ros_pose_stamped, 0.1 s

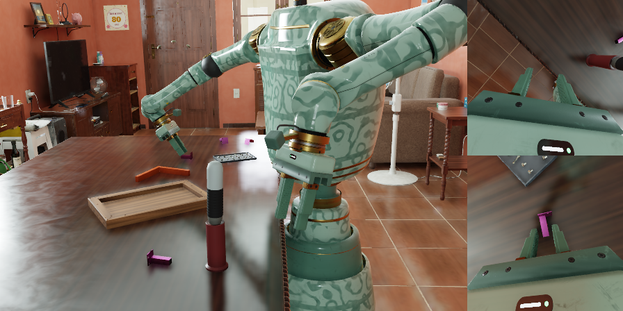R 312 -546 28, -47 29 -83, 50 86 1, 29. L 334 521 162, 25 4 -97, 18 -98 0, 50. Base. Camera 659 1238 483, -29 -92 -26, -95 30 -3
right_pose: {position: {x: 0.3122, y: -0.5457, z: 0.0284}, orientation: {x: -0.249, y: -0.925, z: -0.081, w: 0.277}}
right_gripper: {position: 0.0287}
left_pose: {position: {x: 0.3339, y: 0.5206, z: 0.1616}, orientation: {x: -0.988, y: -0.088, z: -0.127, w: 0.011}}
left_gripper: {position: 0.0496}
base: {forward: 0.0000, left: 0.0000, turn_left: 0.000}

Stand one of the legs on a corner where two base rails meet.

right_pose: {position: {x: 0.3116, y: -0.5462, z: 0.0190}, orientation: {x: -0.248, y: -0.925, z: -0.080, w: 0.275}}
left_pose: {position: {x: 0.3339, y: 0.5207, z: 0.1615}, orientation: {x: -0.988, y: -0.088, z: -0.127, w: 0.012}}
base: {forward: 0.0000, left: -0.0001, turn_left: 0.000}
